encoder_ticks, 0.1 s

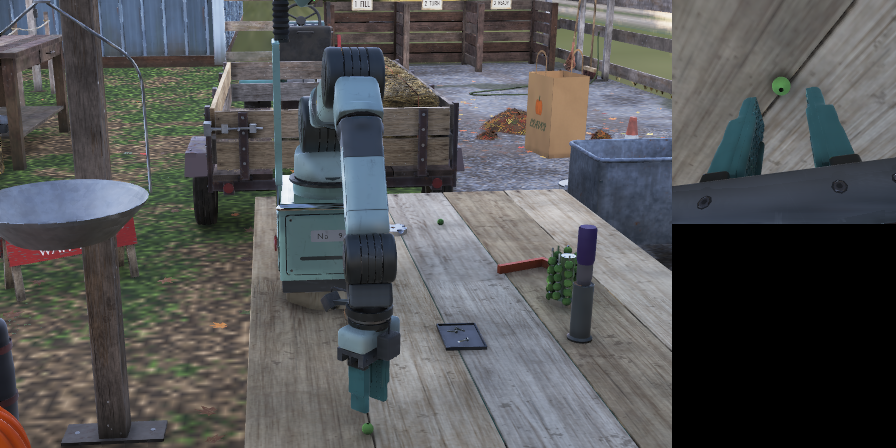R joints 87 63 -2 79 3 39 -47, 21 -603 61, 0 0 -100, 68 73 1, 36. Camera -119 -1804 694, 7 96 -28, 100 -8 0
3037,2761,2026,2947,2083,2488,1511,36

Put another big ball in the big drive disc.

3037,2766,2026,2944,2083,2485,1511,36
